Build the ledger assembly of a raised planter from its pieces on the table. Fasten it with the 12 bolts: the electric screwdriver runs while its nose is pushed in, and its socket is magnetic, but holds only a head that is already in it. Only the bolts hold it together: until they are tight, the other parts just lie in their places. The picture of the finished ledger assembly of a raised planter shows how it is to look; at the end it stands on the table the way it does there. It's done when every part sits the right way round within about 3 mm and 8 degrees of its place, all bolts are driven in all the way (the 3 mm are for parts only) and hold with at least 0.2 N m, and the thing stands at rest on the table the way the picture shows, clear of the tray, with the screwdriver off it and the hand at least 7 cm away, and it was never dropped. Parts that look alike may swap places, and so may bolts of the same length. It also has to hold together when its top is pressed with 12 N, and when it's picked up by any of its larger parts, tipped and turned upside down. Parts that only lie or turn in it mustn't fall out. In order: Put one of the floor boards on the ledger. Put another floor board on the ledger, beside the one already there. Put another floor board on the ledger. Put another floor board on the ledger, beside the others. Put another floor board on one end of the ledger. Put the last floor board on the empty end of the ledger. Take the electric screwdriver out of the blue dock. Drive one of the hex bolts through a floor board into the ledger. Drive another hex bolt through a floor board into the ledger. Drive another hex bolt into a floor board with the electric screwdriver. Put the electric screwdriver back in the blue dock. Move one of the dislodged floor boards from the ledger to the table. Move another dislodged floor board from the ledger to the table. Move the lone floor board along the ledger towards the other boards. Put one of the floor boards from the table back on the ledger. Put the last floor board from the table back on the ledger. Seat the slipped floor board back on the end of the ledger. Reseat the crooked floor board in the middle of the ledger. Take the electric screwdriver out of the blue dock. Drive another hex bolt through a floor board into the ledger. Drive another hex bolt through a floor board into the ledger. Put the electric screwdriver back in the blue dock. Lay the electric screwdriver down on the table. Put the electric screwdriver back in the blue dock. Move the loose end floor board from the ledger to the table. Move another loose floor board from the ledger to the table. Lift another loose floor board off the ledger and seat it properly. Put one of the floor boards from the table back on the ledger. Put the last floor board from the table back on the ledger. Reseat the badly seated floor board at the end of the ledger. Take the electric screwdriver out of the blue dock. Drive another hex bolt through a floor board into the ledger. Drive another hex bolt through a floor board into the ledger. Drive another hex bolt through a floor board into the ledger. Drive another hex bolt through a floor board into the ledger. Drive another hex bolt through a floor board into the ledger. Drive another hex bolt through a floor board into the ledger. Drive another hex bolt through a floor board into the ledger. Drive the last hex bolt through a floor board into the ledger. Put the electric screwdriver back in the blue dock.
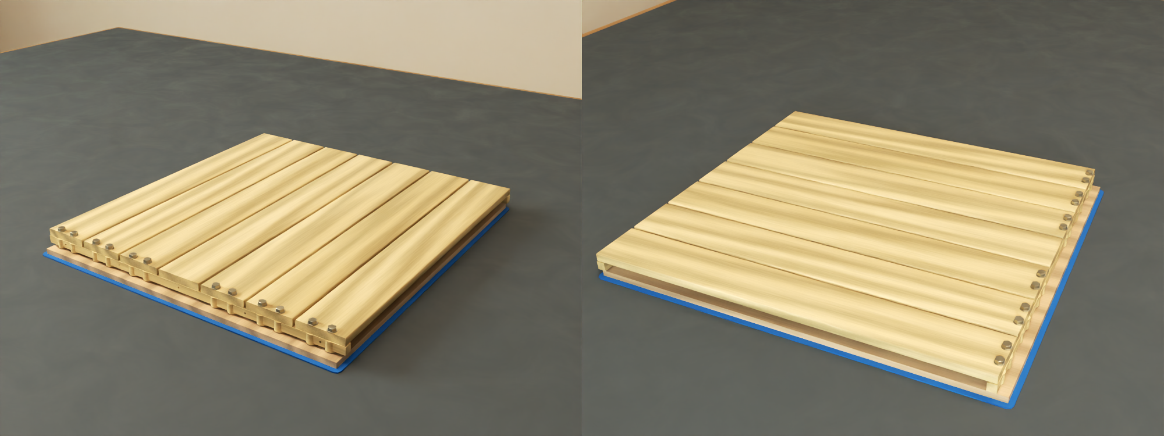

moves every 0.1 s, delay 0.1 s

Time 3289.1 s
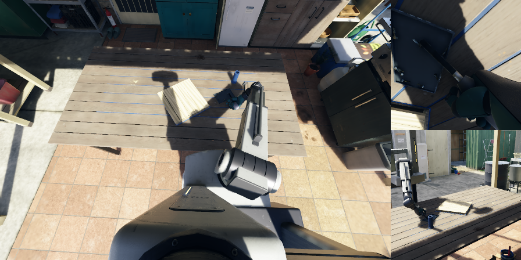C569 R556712383402515487517597482000t535566601i518532574m505529574r492526568l481527569e592666370

hold
hold
Rl502501478
hold
hold
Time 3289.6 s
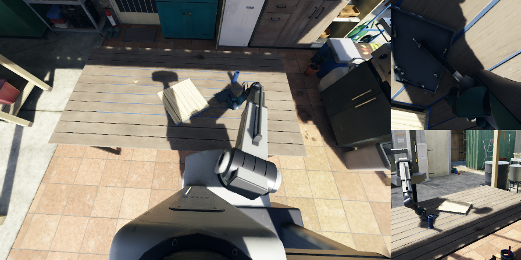C569 R556712383402515487517597482000t535565602i518532574m505529574r492526568l481527569e591667370

hold
hold
hold
hold
Rl501500478
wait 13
Rt500502499r499502484
R500499501
R499499501
R498499501
R499499501
hold
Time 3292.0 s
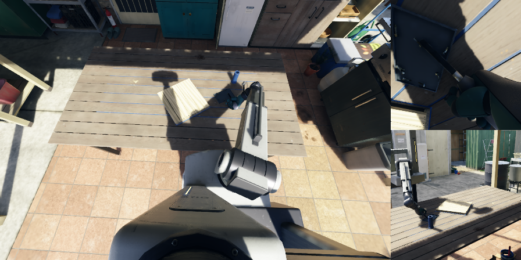C569 R555711383402515487517597482000t536565602i518532574m505529574r491526568l481527569e591666370

Rt499501499
hold
hold
Rl502501478
hold
hold
Rt498502500
Rr500502484
hold
Rt499502499
hold
Rl501500478
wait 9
R500500500
R500500499
R499500499t499503498
hold
hold
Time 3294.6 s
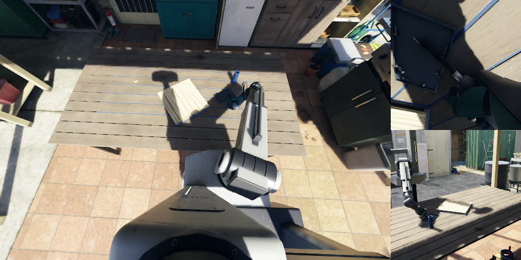C569 R555712383402515487517597482000t535565601i518532574m505529574r492526568l481527569e591666370

hold
hold
Rt499502499l502501478
hold
hold
hold
hold
hold
hold
hold
Rl501500478
hold
hold
Rt499501499
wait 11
R499499500
hold
hold
R500500500
hold
hold
Rt499502500
hold
Rr499502484
hold
Rt498502498
Rl502501478
hold
Rt499502499
hold
hold
hold
hold
hold
hold
Rl501500479
Rr500502483
hold
R500499501
R500499502
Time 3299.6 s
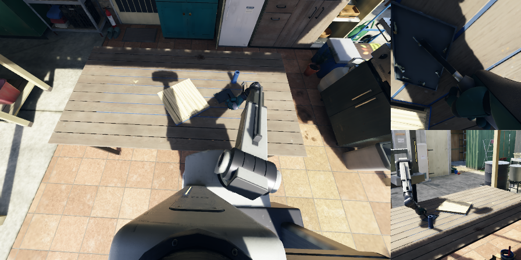C569 R555711382402515487517597482000t535565602i518532574m505529574r492526568l481527570e590666369

hold
R500500500
hold
hold
hold
Rl502501478
hold
hold
hold
hold
hold
Rl501500478
Rr500502484
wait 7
Rr499502484
hold
hold
hold
hold
hold
hold
Rt500502499
hold
hold
Rt499502499l502501478
